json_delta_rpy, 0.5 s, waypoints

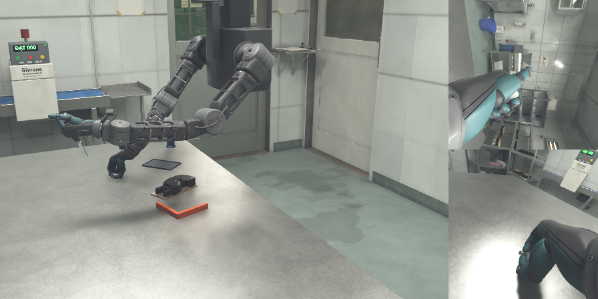R 584 -6 -4, 27 7 -96, 26 -96 1, 1, tips 18 35 106, 18 59 108, 6 43 74, -10 40 66. L 807 158 344, 36 -77 52, -91 -17 38, 0, tips 67 -94 80, 21 -34 70, 5 -30 60, -11 -29 56. Base. Camera 1125 1814 700, -48 -82 -30, -86 51 -1

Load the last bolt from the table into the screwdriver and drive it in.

{"right": {"position": {"x": -0.3, "y": 0.1, "z": -4.3}, "grip": 0.02, "thumb": {"thumb_x": -0.4, "thumb_y": 0.1, "thumb_z": -0.2}, "index": {"index_x": -0.1, "index_y": -0.2, "index_z": 0.0}, "middle": {"middle_x": -0.1, "middle_y": 0.6, "middle_z": 0.0}, "ring": {"ring_x": 0.0, "ring_y": 0.0, "ring_z": 0.4}}, "left": {"position": {"x": 0.5, "y": -0.1, "z": 0.5}, "rotation": {"roll": 0.1, "pitch": 0.2, "yaw": 0.0}, "thumb": {"thumb_x": -2.2, "thumb_y": -1.8, "thumb_z": 0.3}, "index": {"index_x": 0.2, "index_y": -1.4, "index_z": -4.2}, "middle": {"middle_x": 0.1, "middle_y": -3.5, "middle_z": -2.8}, "ring": {"ring_x": -0.2, "ring_y": -2.3, "ring_z": -2.8}}}
